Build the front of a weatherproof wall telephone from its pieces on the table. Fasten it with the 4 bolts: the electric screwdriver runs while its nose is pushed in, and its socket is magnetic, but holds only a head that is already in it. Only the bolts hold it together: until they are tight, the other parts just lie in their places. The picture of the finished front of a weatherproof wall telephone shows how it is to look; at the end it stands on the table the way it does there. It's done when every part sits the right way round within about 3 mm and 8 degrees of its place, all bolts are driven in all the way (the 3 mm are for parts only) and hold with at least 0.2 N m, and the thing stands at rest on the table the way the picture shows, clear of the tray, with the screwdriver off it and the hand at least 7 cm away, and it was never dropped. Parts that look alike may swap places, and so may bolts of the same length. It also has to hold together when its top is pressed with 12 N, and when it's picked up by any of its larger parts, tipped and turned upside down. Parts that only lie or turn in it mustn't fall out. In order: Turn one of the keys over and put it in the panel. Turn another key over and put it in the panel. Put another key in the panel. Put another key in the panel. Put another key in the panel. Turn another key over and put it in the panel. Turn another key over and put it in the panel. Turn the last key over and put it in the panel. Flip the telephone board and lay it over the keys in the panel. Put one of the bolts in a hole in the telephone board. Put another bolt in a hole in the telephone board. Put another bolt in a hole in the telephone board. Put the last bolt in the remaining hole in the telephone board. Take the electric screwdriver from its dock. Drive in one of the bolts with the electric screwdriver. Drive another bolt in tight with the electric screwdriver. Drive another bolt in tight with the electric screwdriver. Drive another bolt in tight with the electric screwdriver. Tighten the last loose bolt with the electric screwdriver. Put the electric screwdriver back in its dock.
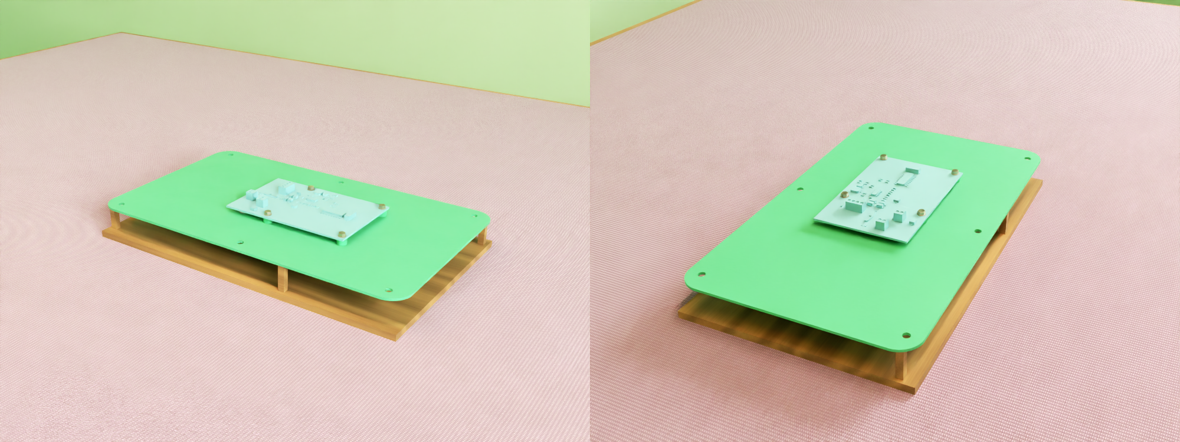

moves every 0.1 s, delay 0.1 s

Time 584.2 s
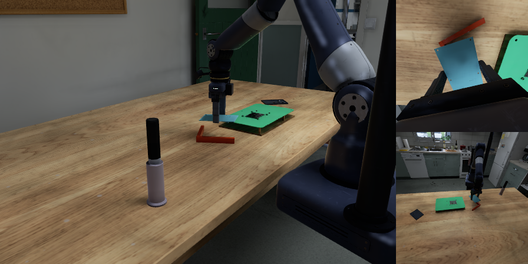C519 R520586533500600499532500595079e560477478

R540499540501507500500
R538498540500507500500
R539498539500506500500
R540500537501506499500
R540501538501507499500
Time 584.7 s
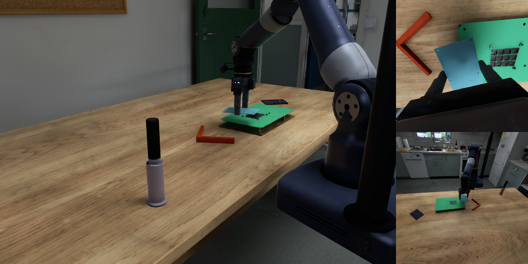C519 R544586556500600499545501589079e571483491

R539501538500507500500
R539501538500507500500
R539500538501507500500
R538501538501506500500
R537503538501506500500
